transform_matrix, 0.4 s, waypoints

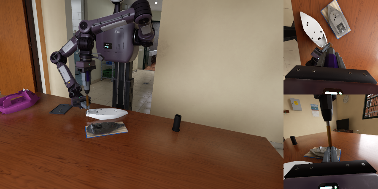R 438 -13 96, 59 81 -1, 81 -59 0, 3. L 443 -6 244, 0 0 -100, 100 -1 0, 29. Base. Camera 1191 495 493, -92 -22 -32, -26 96 8
right matrix: 0.004 0.808 0.589 0.438 0.010 -0.589 0.808 -0.013 1.000 0.003 -0.011 0.096; gripper: 0.003
left matrix: 0.014 1.000 0.002 0.443 1.000 -0.014 0.000 -0.006 0.000 0.002 -1.000 0.244; gripper: 0.029
base: 0.000 0.000 0.000

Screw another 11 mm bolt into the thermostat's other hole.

right matrix: 0.001 0.808 0.590 0.438 0.003 -0.590 0.808 -0.013 1.000 0.001 -0.003 0.097; gripper: 0.018
left matrix: 0.015 1.000 0.000 0.442 1.000 -0.015 -0.003 -0.006 -0.003 0.000 -1.000 0.246; gripper: 0.000
